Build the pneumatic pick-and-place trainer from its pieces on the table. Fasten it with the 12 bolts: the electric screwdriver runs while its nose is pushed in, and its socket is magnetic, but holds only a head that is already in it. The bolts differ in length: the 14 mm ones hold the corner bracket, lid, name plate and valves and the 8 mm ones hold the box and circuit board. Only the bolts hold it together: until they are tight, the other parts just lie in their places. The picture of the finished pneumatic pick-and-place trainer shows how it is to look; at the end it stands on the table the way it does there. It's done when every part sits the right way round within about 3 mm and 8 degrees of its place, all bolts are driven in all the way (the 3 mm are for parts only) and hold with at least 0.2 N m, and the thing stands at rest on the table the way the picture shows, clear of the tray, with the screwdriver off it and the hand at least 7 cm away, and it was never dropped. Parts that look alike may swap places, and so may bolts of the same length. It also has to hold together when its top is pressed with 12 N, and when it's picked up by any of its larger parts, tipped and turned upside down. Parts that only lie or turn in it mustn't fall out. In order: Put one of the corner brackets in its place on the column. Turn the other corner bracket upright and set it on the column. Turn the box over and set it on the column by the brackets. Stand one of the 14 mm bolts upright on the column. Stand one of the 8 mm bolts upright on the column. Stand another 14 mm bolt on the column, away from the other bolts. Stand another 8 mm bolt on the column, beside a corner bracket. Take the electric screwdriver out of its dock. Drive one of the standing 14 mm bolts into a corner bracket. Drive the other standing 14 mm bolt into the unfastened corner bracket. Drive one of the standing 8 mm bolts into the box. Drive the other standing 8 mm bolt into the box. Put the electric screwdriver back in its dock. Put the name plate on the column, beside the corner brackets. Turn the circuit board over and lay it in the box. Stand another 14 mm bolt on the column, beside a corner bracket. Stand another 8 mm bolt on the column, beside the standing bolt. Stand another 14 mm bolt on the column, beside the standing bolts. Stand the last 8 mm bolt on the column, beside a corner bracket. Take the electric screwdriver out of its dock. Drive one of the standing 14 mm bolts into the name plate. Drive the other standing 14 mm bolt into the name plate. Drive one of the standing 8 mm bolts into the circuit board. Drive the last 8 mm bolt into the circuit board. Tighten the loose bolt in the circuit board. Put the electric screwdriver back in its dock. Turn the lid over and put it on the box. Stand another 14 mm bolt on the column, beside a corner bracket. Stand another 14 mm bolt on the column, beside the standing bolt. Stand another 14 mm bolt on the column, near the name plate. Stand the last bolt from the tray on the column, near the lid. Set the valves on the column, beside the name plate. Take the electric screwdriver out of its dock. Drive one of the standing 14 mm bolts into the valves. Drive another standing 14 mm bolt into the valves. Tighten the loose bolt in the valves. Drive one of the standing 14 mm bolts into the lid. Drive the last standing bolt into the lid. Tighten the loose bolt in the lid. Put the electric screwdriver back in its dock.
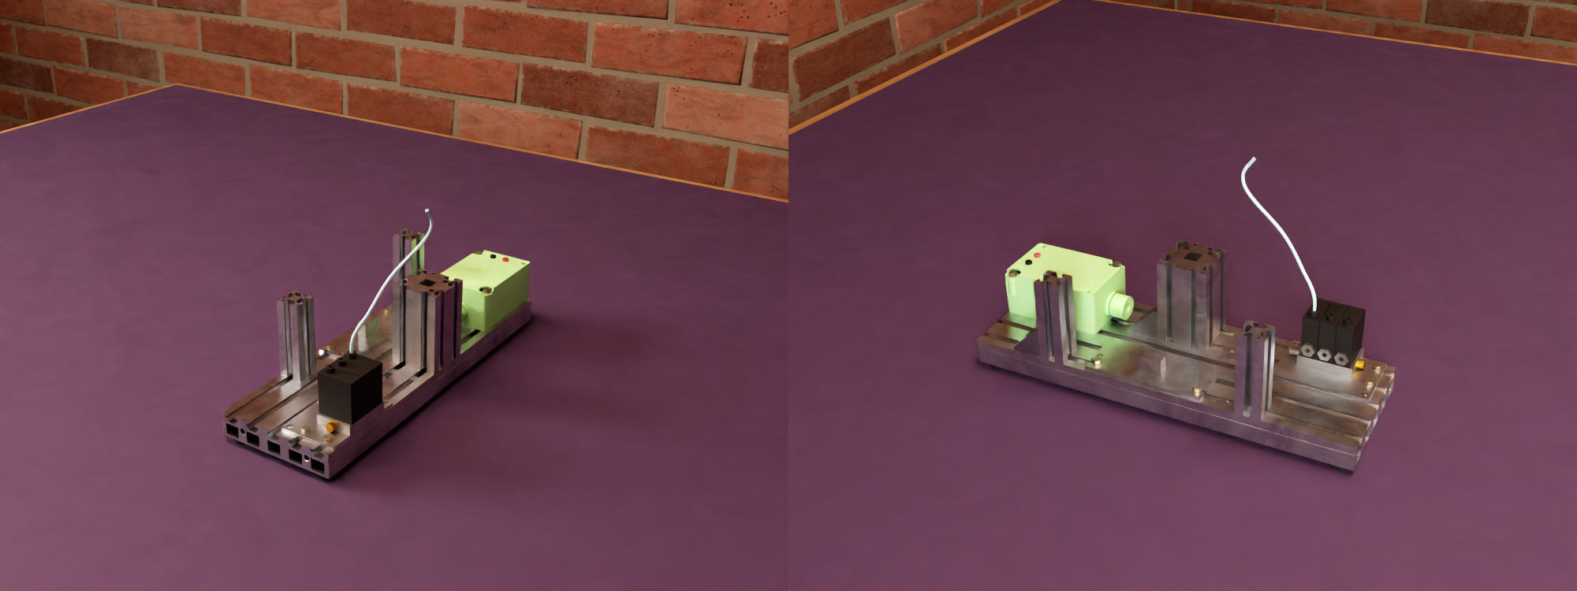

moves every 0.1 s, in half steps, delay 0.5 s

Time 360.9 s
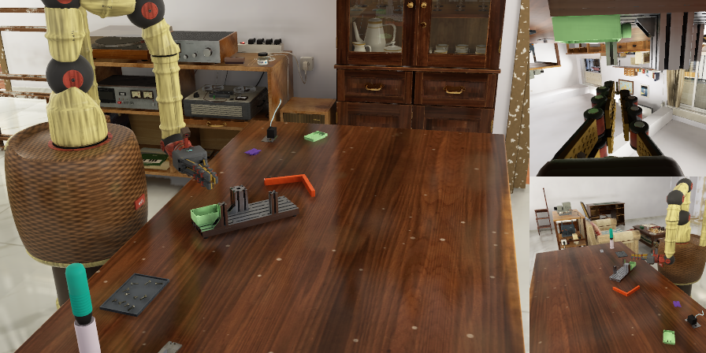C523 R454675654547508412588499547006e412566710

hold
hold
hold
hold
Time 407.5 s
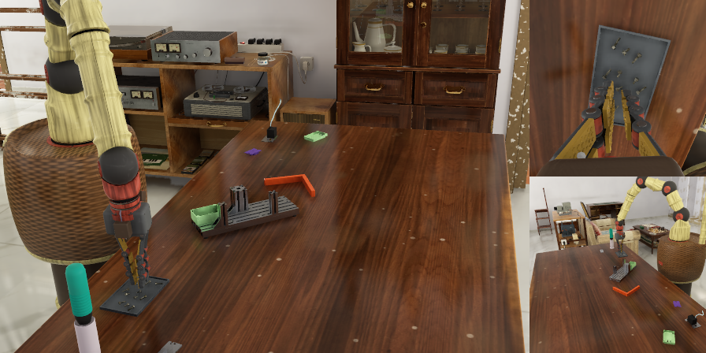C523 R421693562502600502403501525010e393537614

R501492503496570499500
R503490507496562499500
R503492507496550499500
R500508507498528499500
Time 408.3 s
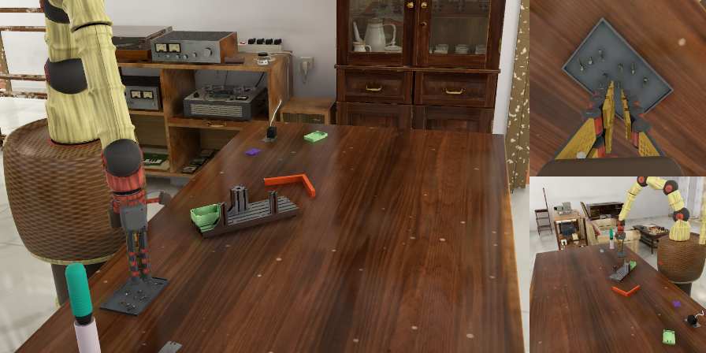C523 R421691562500600494466506594010e393534618

R498498503498500499500
R498496503
hold
hold
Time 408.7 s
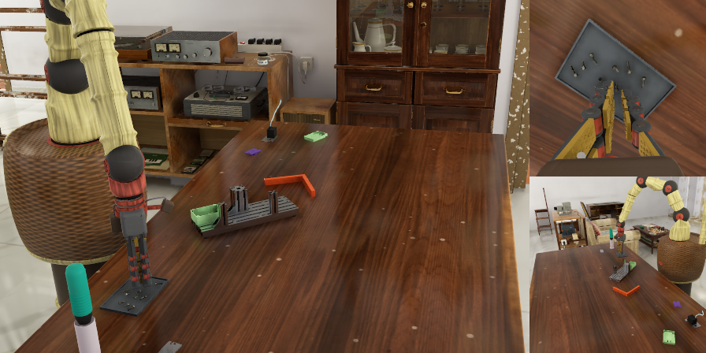C523 R421696563500600495470505595010e395537616

hold
hold
hold
hold
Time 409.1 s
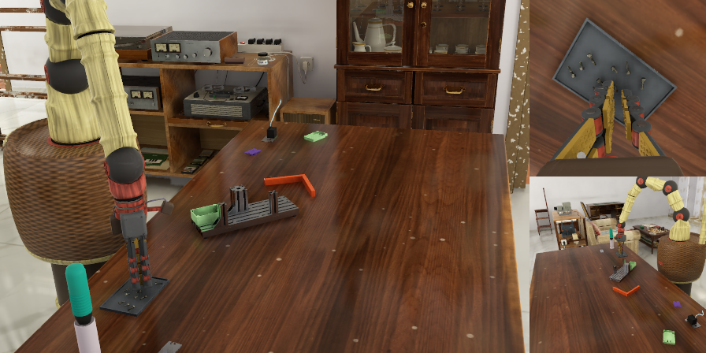C523 R421696563500600494470506595010e395537616

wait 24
R500498500
R503504499500496500500
R503506499
hold
hold
hold
hold
hold
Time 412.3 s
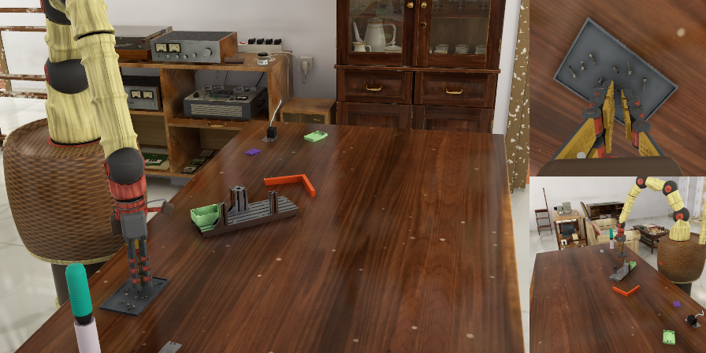C523 R421697562500600494468506595010e395538615

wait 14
R499500502
R501506503
R501506503
R499504502
R499500502
R499500502
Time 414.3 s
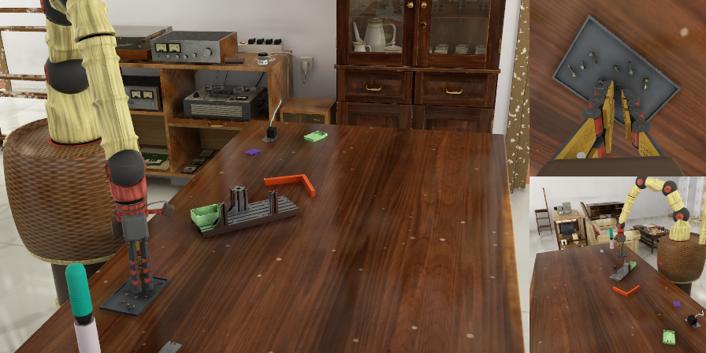C523 R421697562500600494468506595010e395538615

R499496502
hold
hold
hold
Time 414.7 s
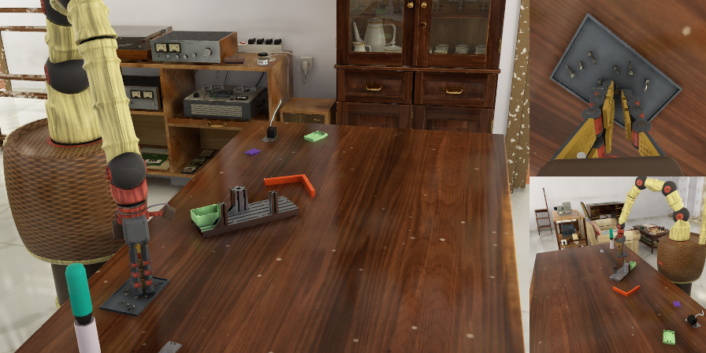C523 R421699562500600494468505595010e396539614

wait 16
R499498502
R500498500500500500497
hold
hold
R499498502
hold
hold
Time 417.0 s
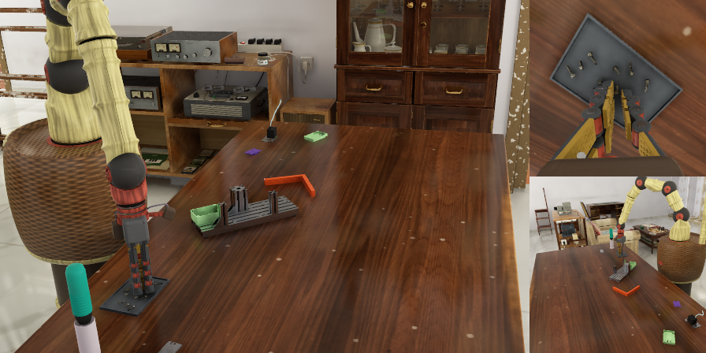C523 R421699562500600494468505595010e396540614

R498498503498500499497
hold
hold
hold
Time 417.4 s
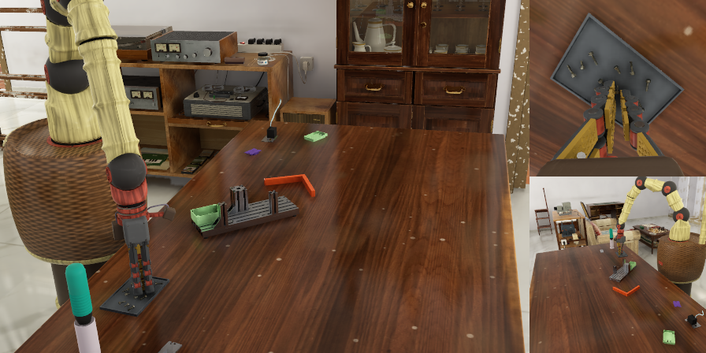C523 R422699562500600494468505595007e396540614

hold
hold
hold
hold
hold
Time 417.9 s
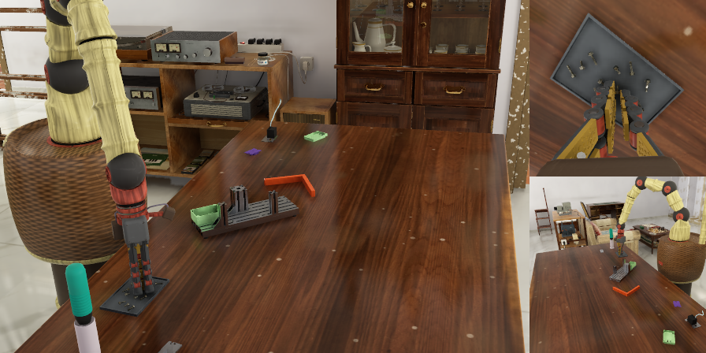C523 R421699562501600494468506595006e396539614

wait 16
R499492502
R501474503
R504454508501500498500
R522442529505498489500
R538444554512496479500
R552448570518494466500e477476535
R562452577520494458500
R568460579524494453500
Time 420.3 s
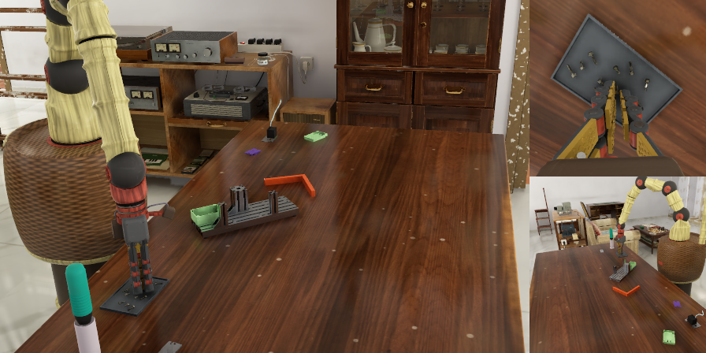C523 R422696562501600494468506595006e395536616

R573462575525492452500
R575470576525492452500
R575468576523494451500
R571466581523494451500
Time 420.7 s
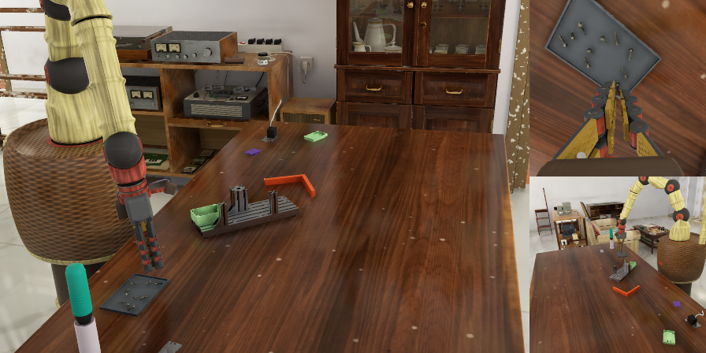C523 R430686573517598502467504594006e390530624

R569466584523494451500
R568472586523494451500e510548492
R565480586525494452500
R561484589525492452500
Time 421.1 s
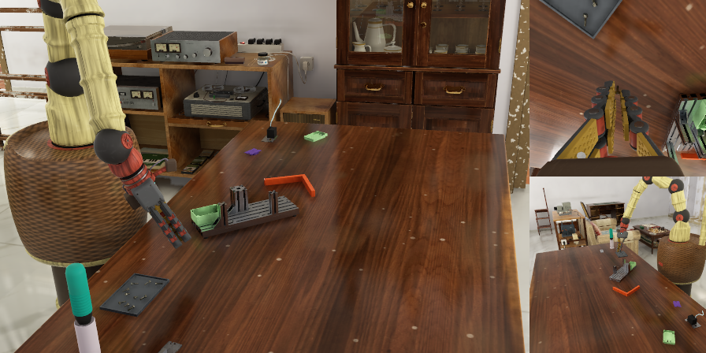C523 R445680588546587519463500593006e387532627

R561482589522492452500
R557492591521494457500
R551496589517496463500e543568500
R539502586510498478500
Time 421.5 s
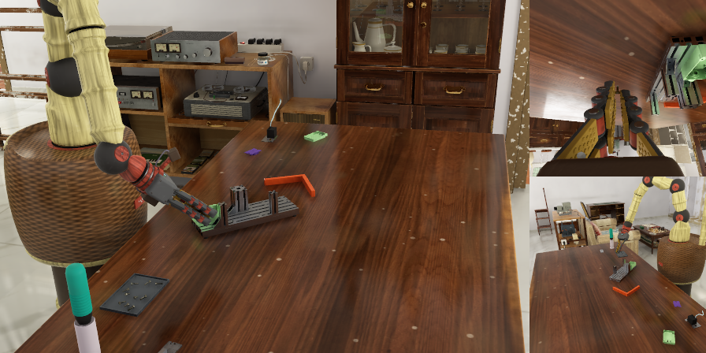C523 R460674605570563533459499591006e389540626

R526506580
R511504555
R498510532
R492508512
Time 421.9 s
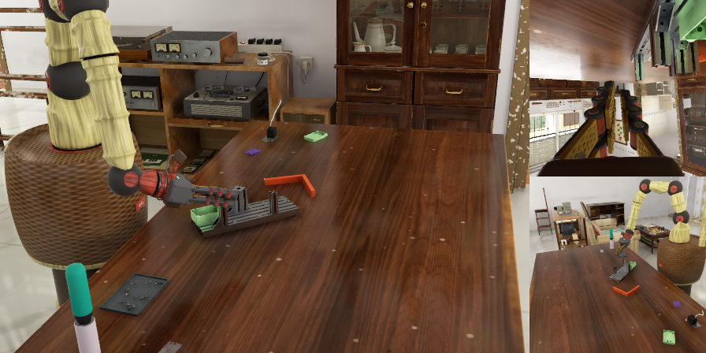C523 R474672625584532544454499589006e397552624

hold
R499498502
hold
hold
